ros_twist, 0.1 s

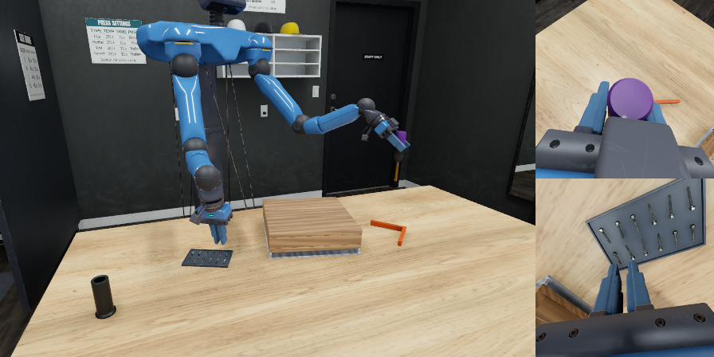R 531 -412 825, -3 18 -98, -88 -46 -6, 12. L 809 297 1063, 76 5 -65, 7 -100 0, 41. Base. Camera 1286 -963 1317, -67 68 -30, 72 70 -1

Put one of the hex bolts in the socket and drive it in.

right_twist: {linear: {x: 0.042, y: -0.068, z: -0.082}, angular: {x: -0.05, y: 0.15, z: 0.37}}
right_gripper: {position: 0.012}
left_twist: {linear: {x: 0.000, y: 0.000, z: 0.000}, angular: {x: 0.00, y: 0.00, z: 0.00}}
left_gripper: {position: 0.031}
cmd_vel: {linear: {x: 0.000, y: 0.000}, angular: {z: 0.00}}
